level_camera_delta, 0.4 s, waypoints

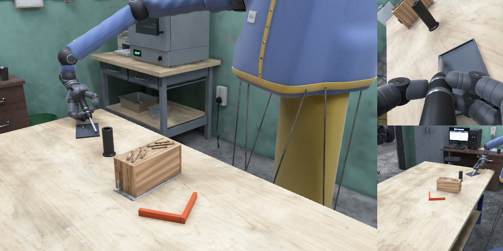R -436 535 1491, 51 46 -72, -78 60 -17, 16, tips 0 -24 159, 15 16 158, -15 13 160. Base. Camera 593, 0 37 93, 100 0 0

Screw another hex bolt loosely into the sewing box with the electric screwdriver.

R504506498500500500484t500512494i500490495m500491495 B500500500
